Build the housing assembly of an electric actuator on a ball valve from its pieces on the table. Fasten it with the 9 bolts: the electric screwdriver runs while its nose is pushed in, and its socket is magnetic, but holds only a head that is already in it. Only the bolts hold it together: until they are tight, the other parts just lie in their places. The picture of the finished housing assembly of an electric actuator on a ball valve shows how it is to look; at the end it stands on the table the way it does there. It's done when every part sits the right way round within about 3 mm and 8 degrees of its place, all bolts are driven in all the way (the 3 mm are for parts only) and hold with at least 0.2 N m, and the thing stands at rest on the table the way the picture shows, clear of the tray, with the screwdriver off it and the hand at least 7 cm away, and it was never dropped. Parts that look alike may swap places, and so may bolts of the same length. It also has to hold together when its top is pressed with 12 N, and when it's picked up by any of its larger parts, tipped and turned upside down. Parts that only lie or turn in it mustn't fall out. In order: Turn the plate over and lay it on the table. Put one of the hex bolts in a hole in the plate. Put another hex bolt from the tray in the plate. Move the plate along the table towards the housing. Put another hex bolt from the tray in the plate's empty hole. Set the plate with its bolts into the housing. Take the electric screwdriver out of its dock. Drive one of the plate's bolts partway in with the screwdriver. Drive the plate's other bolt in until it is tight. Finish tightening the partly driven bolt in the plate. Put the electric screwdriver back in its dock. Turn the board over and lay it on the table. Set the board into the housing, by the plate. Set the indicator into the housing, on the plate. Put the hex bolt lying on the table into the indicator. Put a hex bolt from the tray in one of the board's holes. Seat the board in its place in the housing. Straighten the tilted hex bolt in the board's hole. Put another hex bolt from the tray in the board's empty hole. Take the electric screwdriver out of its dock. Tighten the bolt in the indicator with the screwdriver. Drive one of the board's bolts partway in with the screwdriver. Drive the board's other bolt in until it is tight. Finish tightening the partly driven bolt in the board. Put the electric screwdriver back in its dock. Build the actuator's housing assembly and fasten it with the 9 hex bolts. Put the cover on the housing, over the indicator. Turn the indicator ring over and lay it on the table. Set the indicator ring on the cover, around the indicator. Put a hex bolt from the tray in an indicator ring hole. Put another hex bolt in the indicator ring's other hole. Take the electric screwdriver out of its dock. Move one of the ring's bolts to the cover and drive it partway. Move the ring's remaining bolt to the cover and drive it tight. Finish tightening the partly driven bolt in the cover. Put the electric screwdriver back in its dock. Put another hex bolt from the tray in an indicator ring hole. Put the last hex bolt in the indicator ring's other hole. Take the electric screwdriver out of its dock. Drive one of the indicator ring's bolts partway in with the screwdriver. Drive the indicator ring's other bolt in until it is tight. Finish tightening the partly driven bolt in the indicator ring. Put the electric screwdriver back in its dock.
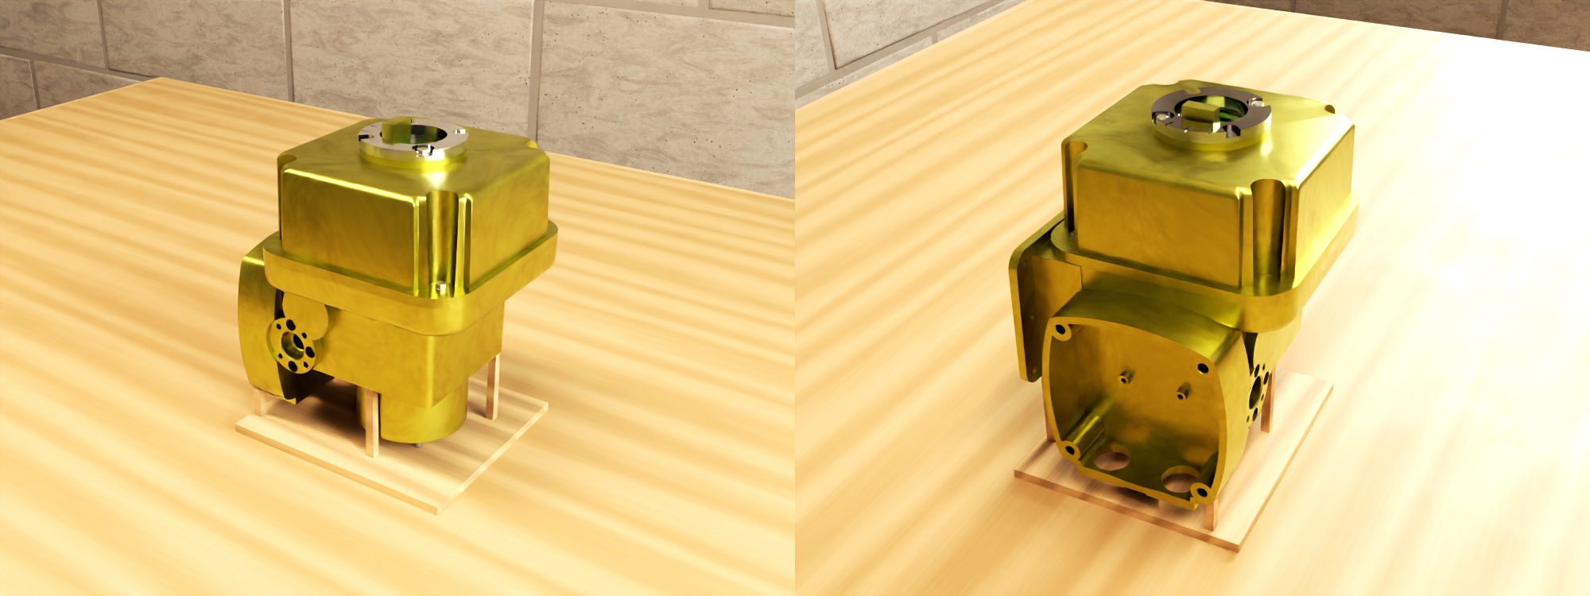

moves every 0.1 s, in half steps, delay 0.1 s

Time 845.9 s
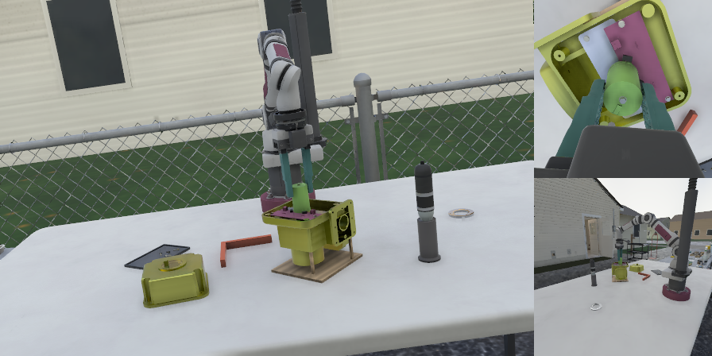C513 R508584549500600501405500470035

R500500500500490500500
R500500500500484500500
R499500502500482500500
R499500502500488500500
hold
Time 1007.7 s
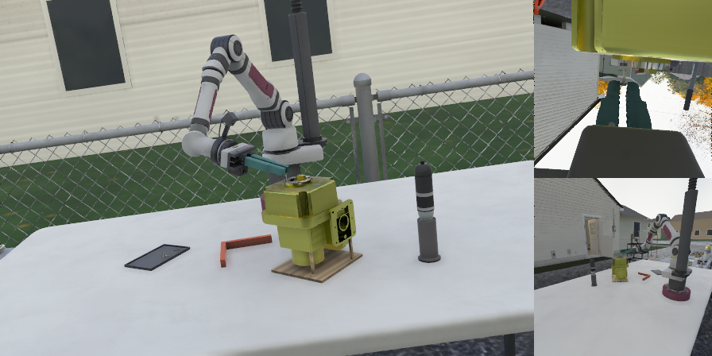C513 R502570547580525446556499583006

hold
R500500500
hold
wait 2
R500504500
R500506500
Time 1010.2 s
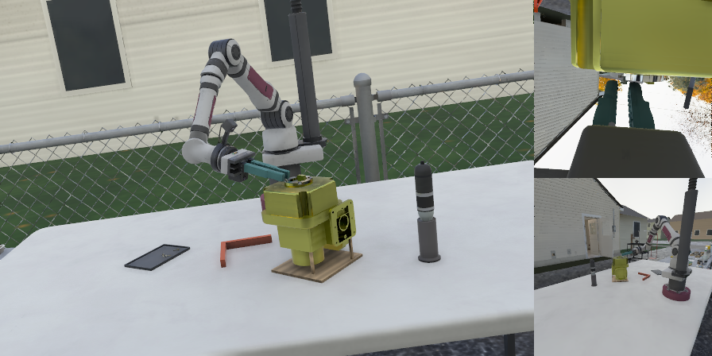C513 R502573548581524446556498583010

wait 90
R500498500
R500494500
R496490501499498502500
R487486507496496509500
R477484514492492518500
R464486523488488528500
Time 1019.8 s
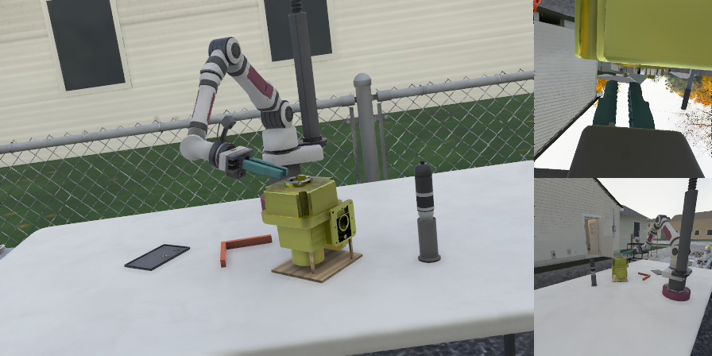C513 R500570549581527448554503584010

R452490530482484537504
R441494537478478546500
R434502541479472550500
R431510539479470550500
R431516539479468548497
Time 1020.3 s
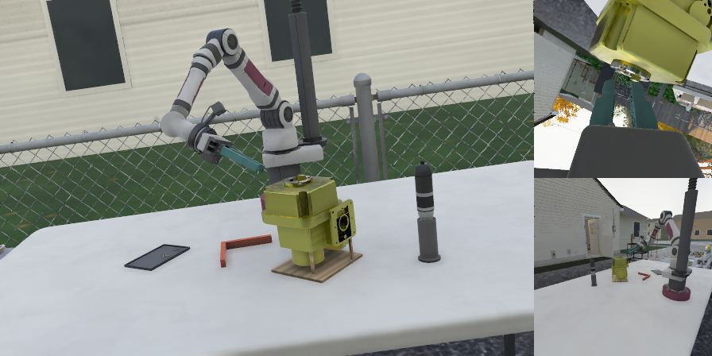C513 R486568557576546455533533589014

R431522539479464548500
R431526539481462548507
R429528540483462547500
R429534540483460547500
R430540541484458545500
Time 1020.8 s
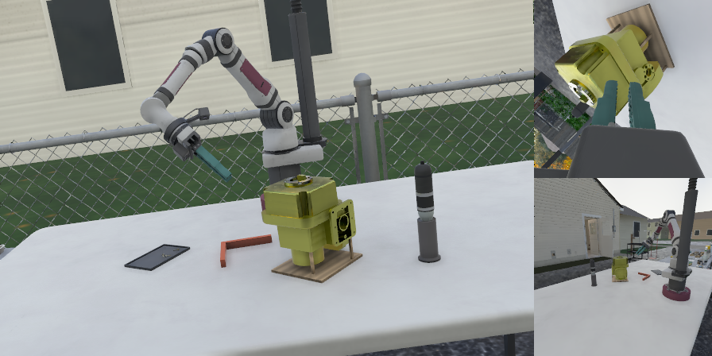C513 R465575569561572467478556580011

R430544541486456544500
R428546542488454544500
R428550542489454542500
R430554541491452539500
R429558540491450539500
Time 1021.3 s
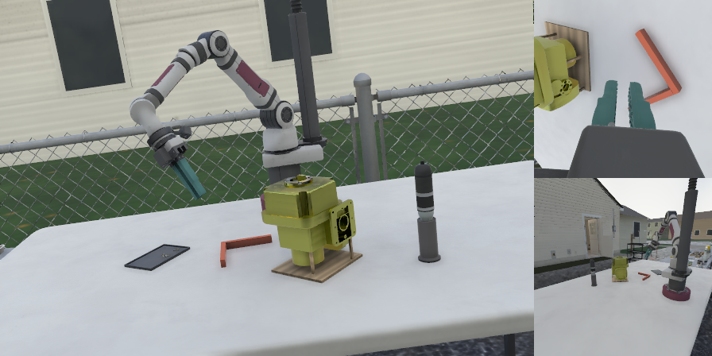C513 R445588580542588478429547552011

R429564540493450539500
R431568539497450538500
R431572539499450537500
R435574536498450535500
R442572532499454531500
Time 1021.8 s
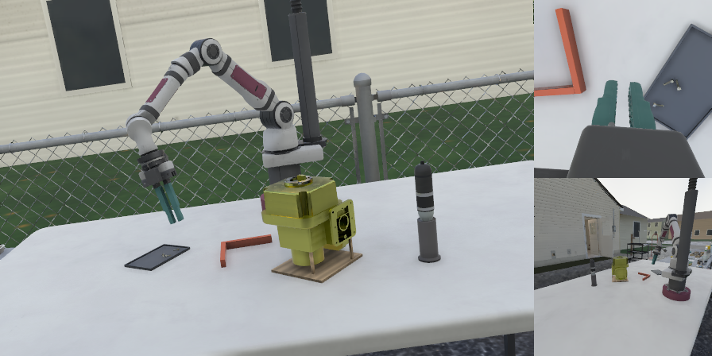C513 R428604590521597486404523513011

R451564526502460526500
R460554522503468522500
R471538515502478516500
R484524510500488508500
R493514506501494504500
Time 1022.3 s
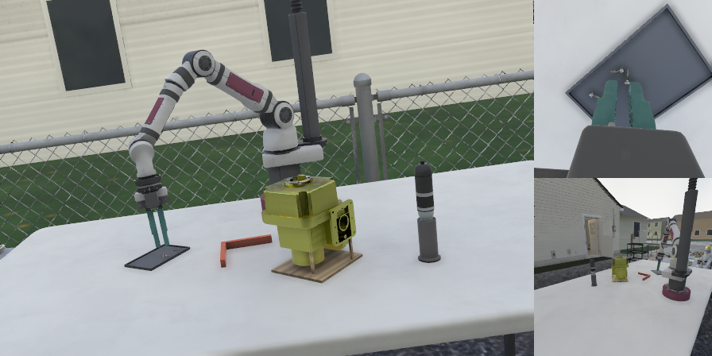C513 R415620597504599490402502478011

hold
R500502500500500502500
R500500500
hold
hold
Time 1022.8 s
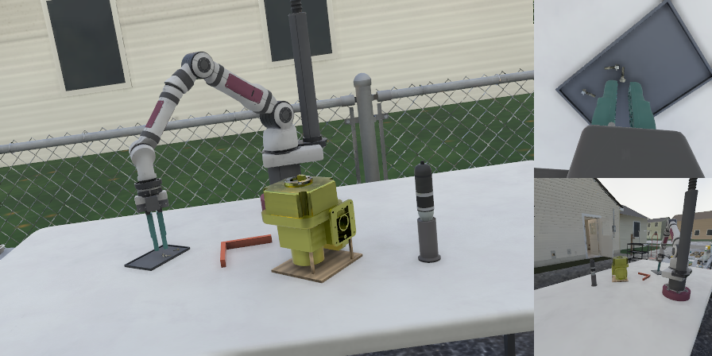C513 R415621597503600491403501477011

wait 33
R500506502
R503514503498498500500
R503516503
R500514502
R500510500
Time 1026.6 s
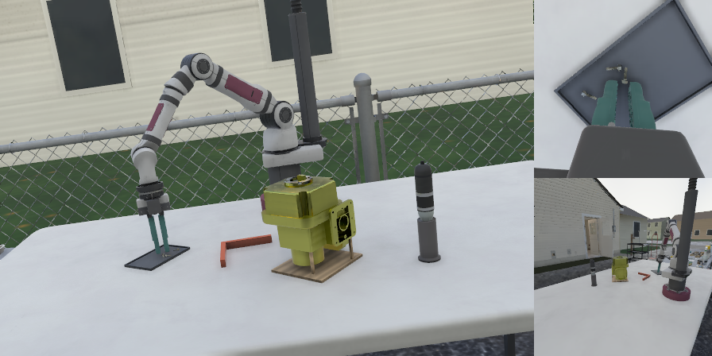C513 R415625598503599490403500476011

R500508498
hold
R500502500500500500489
hold
hold
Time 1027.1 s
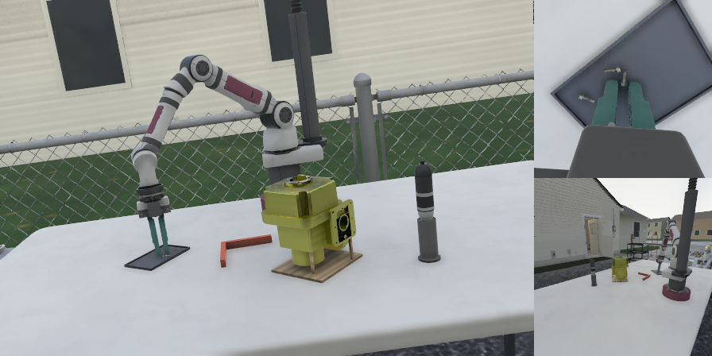C513 R415626598503599490403500476007

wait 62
R502498500
R504494501
R514486499501494504500
R526474496504488507500
R542464494507482513500
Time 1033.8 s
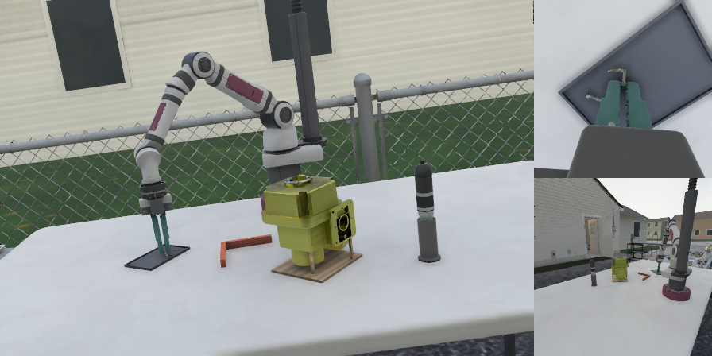C513 R418622597500600491404497471006

R558458494509474519500
R570452493509468522500
R578446490512464524500
R581444487514462525500
R580446481514460525500
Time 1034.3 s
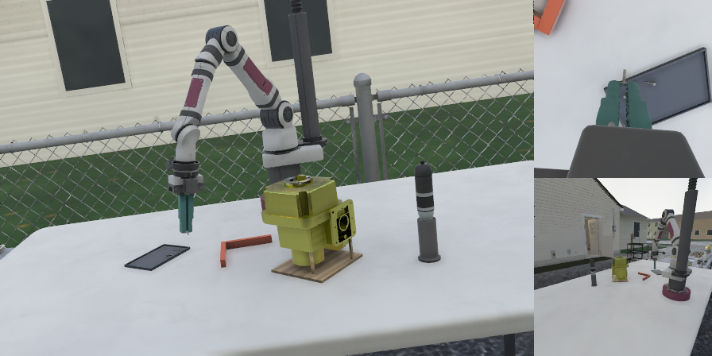C513 R437609595478598497420481443006

R579446477513458528500
R579446477513458530500
R578446475514458532500
R577446471512458532500
R576446467512456532500
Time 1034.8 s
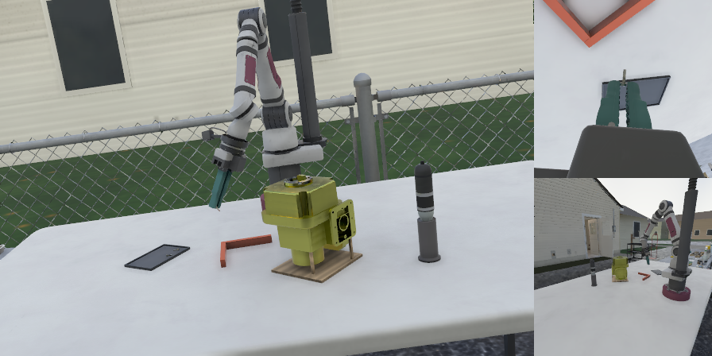C513 R458593589451587494457470415006

R573448462512456534500
R572448456513458536500
R571446452511460536500
R572448448511460536500
R573450443509460537500
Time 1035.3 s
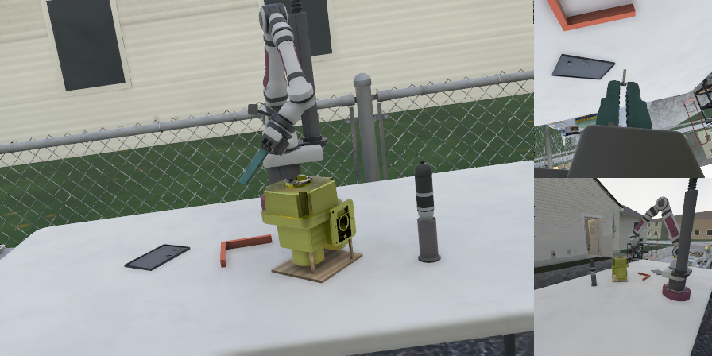C513 R478578577429567479504474404006

R574454441507462537500
R576456439507464537500
R575462437505466538500
R575470435503466538500
R571482438502470534500
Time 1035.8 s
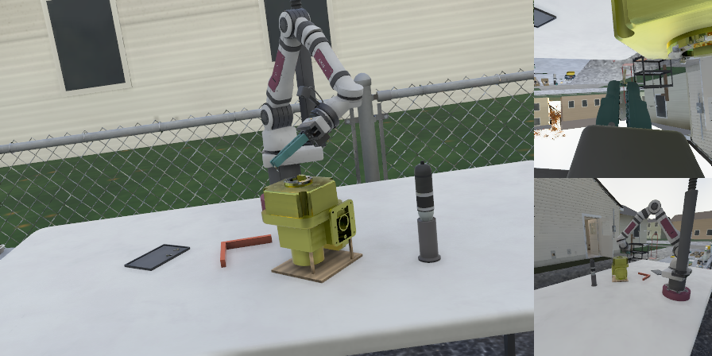C513 R497568562421545459539486409006

R568494442501474531500
R556504452500478525500
R540512462500484518500
R523516476500490510500
R512514489
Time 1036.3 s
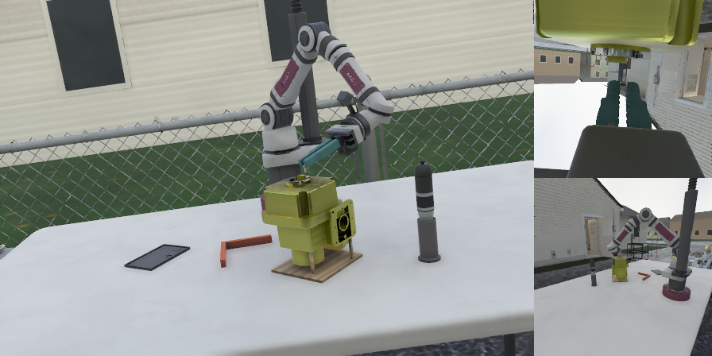C513 R512568549421527444558499418006

R505508497500498502500
R502504500
hold
hold
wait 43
R502504501498500500500
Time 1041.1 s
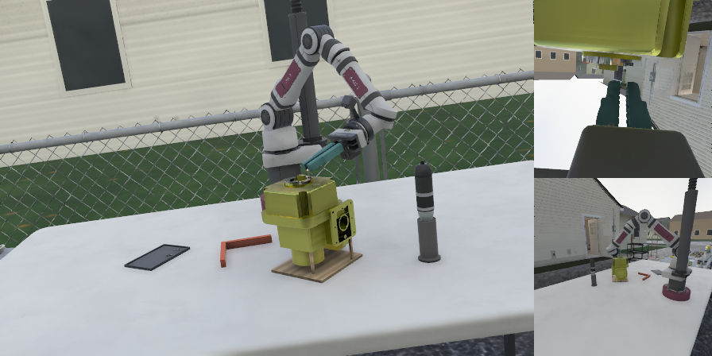C513 R513569549422526444558500419006

R504506501
R504506501499500502500
R502504501499500502500
R502502500
hold
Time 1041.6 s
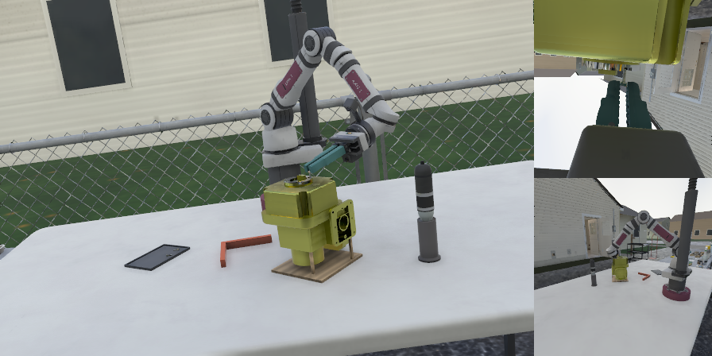C513 R514571549421524443558499419006

hold
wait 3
R500504500
R500506500
R500506500
R500506500
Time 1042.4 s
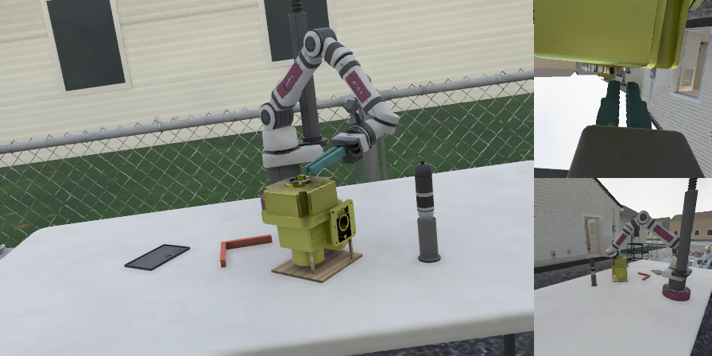C513 R514572549421524443558499419006

R500504500
R500502500
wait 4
R500500500500500500515
R500500500500500500504
hold
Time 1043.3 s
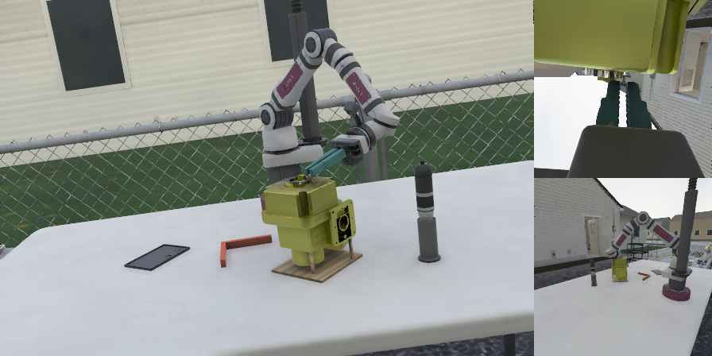C513 R514572549421524443558499419009

hold
hold
hold
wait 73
R500498500
R502494500
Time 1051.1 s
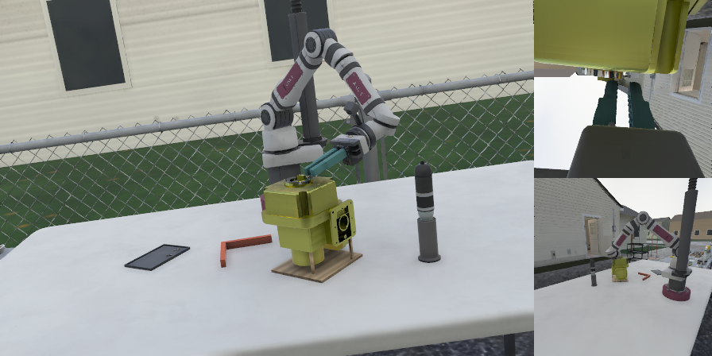C513 R514572549421524443558499419010

R506490501499504494500
R511486502497508486500
R519486502495514479500
R528486504493520471540
R534492506491524461540
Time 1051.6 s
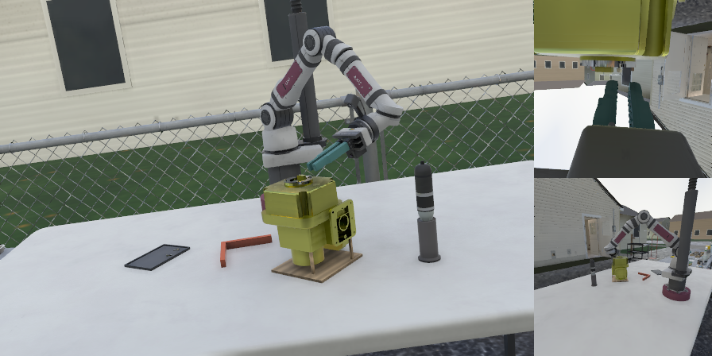C513 R516570549421531448553492415010

R543500506489528453540
R546502503488530451540
R546502503488532451531
R546502503488532451500
R548504501488532449500
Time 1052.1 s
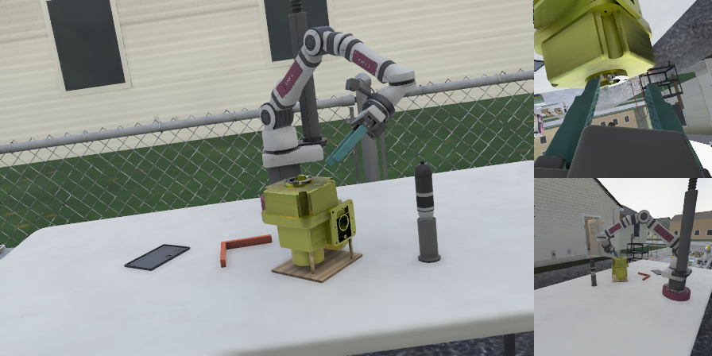C513 R528569551428559464519467407053

R549504499488532451500
R549504499488532451500
R547506499488532451500
R549506499488534451500
R549506499488534451500
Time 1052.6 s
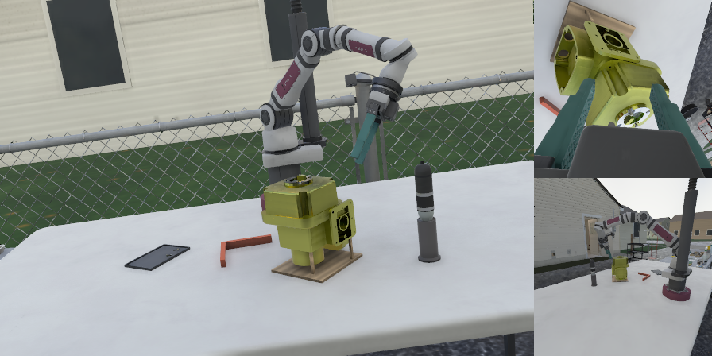C513 R543570551455586476468459414056

R550506494490534451500
R552506492492534450500
R553508489490534451500
R553514489492534450500
R553516487493532452500
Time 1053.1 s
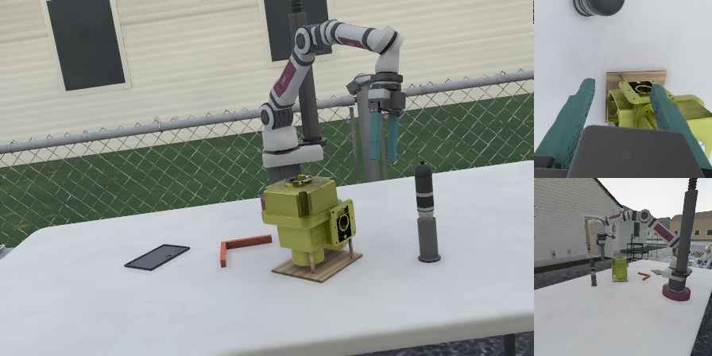C513 R557572549486596477431474433056

R546518487495526460500
R538518487496522468500
R524516490497514478500
R513512495497508486500
R505508497
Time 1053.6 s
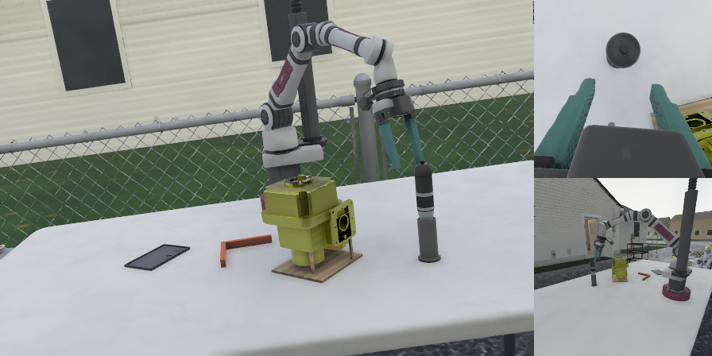C513 R568576546512595473412497452056

hold
hold
hold
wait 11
R502504500
R503508497
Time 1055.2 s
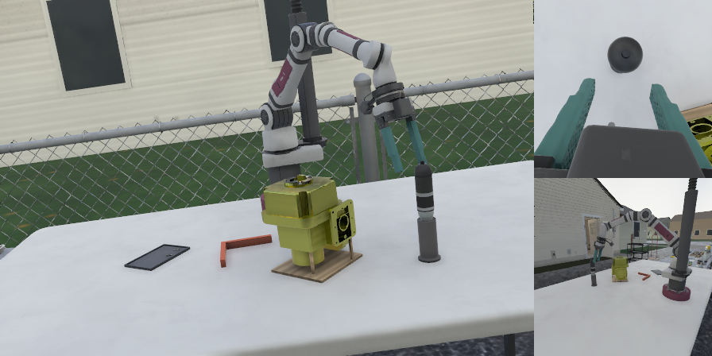C513 R569577546514595472412499453056

R504518491
R507530486
R510536481
R513540476500502500500
R514538474
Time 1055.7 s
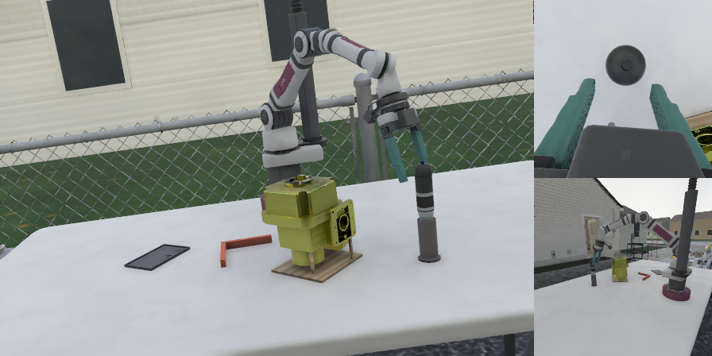C513 R571584542514595472412499453056

R513532476
R508524482500500498500
R507516486500500498460
R506510490500500500460
R502506493500500500460
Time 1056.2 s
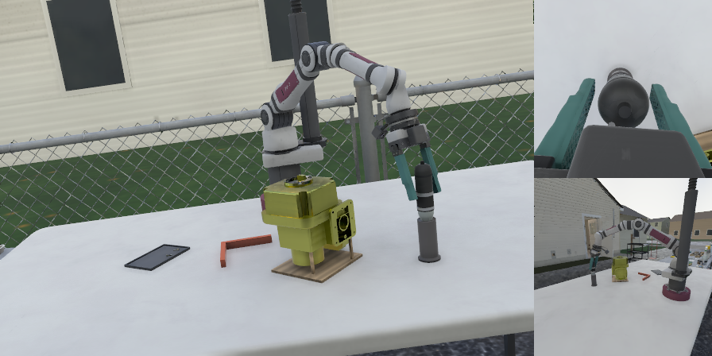C513 R574591537514595473411500454052

R501502496498500499460
R500500498498500500490
R501500498498500500490
R500500498498500500490
hold
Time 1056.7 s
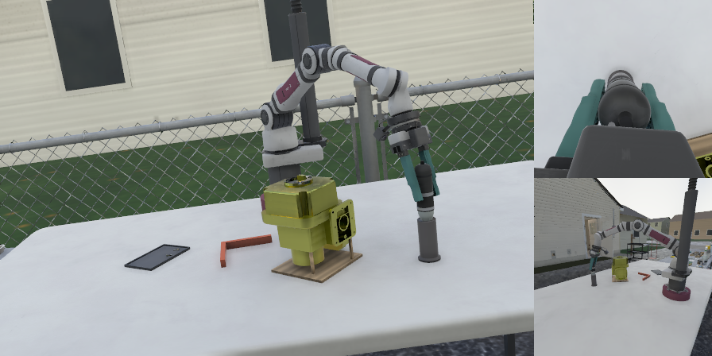C513 R574592537514595473411500454036

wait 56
R501494496
R501484496
R501466498
R500452502
R502438501
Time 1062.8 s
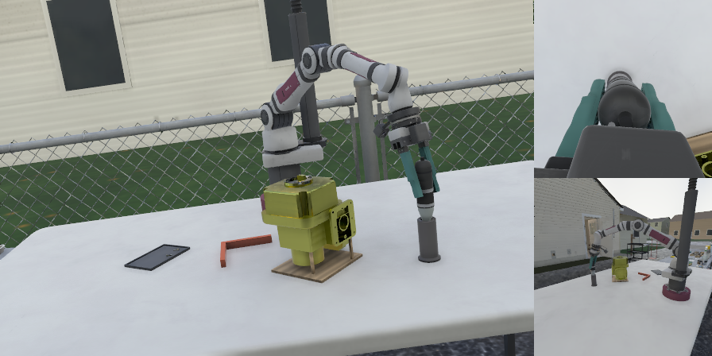C513 R574589536514595472411500454036

R500428498
R492422500500502500500
R480422503500504500500
R466424506500506500500
R453428509500508500500
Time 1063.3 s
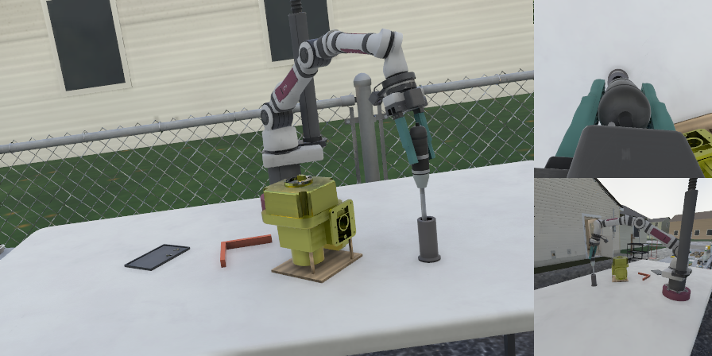C513 R571567537513595472410500456036

R435434513500512500500
R420440517500514500500
R414444520502514500500
R411448521502516501500
R409452522500516502500
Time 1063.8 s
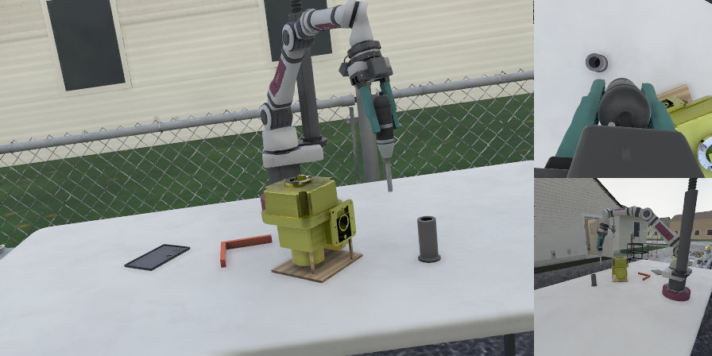C513 R551551541511595471406501466036

R409458522500516502500
R409460522502516501500
R409464522502516501500
R409470522500516502500
R409476522500516502500
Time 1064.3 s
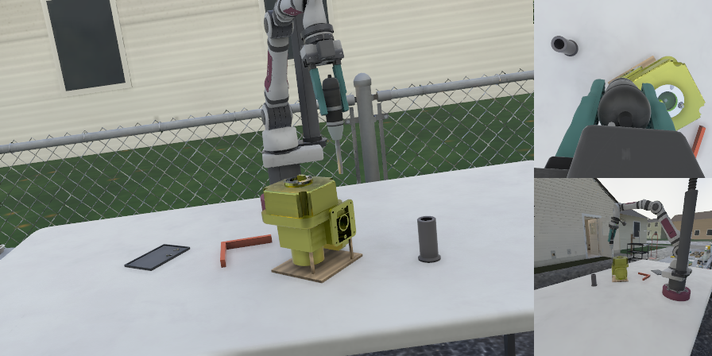C513 R526540546506595469402500481036

R412484521502516501500
R422492517502514501500
R439500512500512502500
R457504508500508500500
R474506504500504500500
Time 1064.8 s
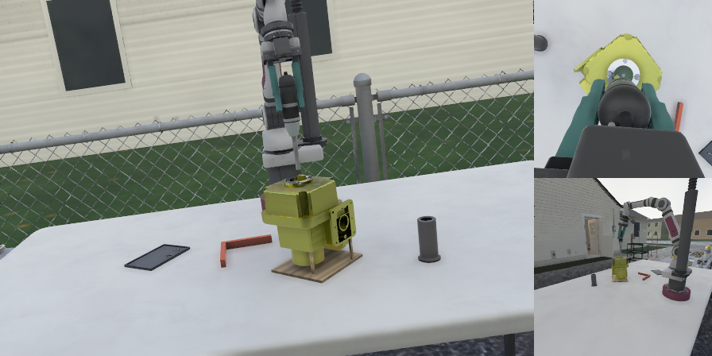C513 R506538551502595469400500493036

R488506503
hold
hold
R500498500
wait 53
R500498500
R496500493
R490502484
